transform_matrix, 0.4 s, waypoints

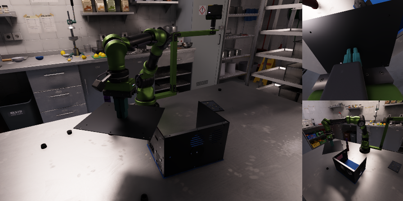R 380 -247 242, 0 0 -100, 66 75 0, 8. Camera 886 -369 524, -83 38 -42, 43 90 -3
matrix: -0.750 0.661 0.003 0.380 0.661 0.750 -0.003 -0.247 -0.004 0.000 -1.000 0.242; gripper: 0.008

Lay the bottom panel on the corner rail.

matrix: -0.962 0.273 0.001 0.392 0.273 0.962 -0.001 -0.092 -0.001 -0.001 -1.000 0.242; gripper: 0.000
